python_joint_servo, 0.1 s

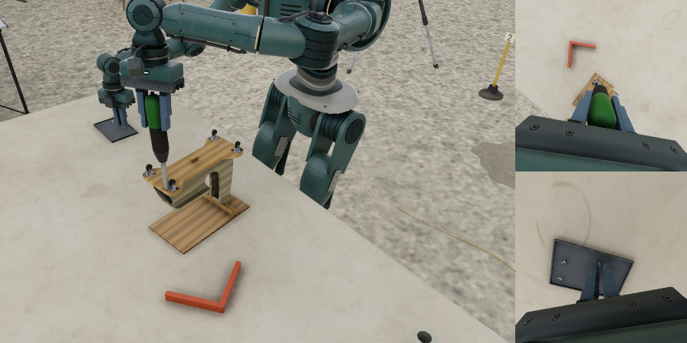R joints 22 36 -15 76 39 -93 -29, 461 -404 30, -1 0 -100, -53 85 0, 9. L joints 96 27 -84 68 -97 99 -106, 591 194 352, 12 9 -99, 56 -83 -1, 34. Torso joints 454. Base. Camera 899 927 800, -49 -64 -60, -79 61 0
right.servo_j([0.387, 0.633, -0.260, 1.329, 0.678, -1.621, -0.500])
right.gripper.move(0.009)
left.servo_j([1.682, 0.479, -1.466, 1.191, -1.685, 1.723, -1.853])
left.gripper.move(0.034)
torso.move(0.454)
base.move(0.000, 0.000, 0.000)

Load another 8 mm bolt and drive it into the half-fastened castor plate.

right.servo_j([0.387, 0.634, -0.260, 1.330, 0.678, -1.622, -0.500])
right.gripper.move(0.010)
left.servo_j([1.688, 0.475, -1.468, 1.198, -1.682, 1.735, -1.843])
left.gripper.move(0.000)
